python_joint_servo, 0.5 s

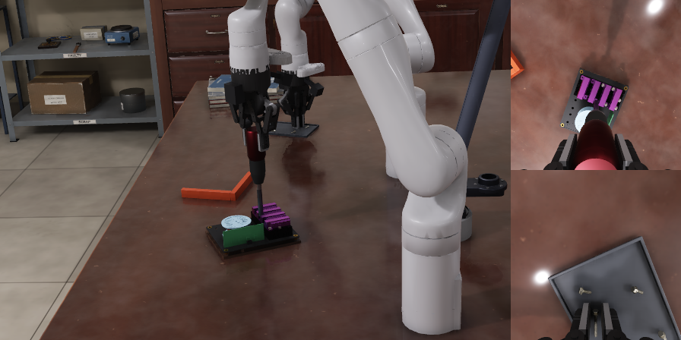R joints -70 45 -28 106 34 37 159, 334 -676 788, 0 0 -100, 68 73 0, 11. L joints 25 27 -31 93 14 63 -104, 370 4 977, -1 -2 -100, -71 70 -1, 38. Camera 175 1571 1524, 12 -92 -36, -99 -10 -7
right.servo_j([-1.228, 0.786, -0.492, 1.855, 0.587, 0.647, 2.768])
right.gripper.move(0.011)
left.servo_j([0.428, 0.471, -0.540, 1.627, 0.244, 1.102, -1.813])
left.gripper.move(0.038)

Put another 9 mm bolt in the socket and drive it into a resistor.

right.servo_j([-1.228, 0.788, -0.491, 1.854, 0.587, 0.647, 2.768])
left.servo_j([0.434, 0.475, -0.536, 1.623, 0.247, 1.103, -1.814])
left.gripper.move(0.028)
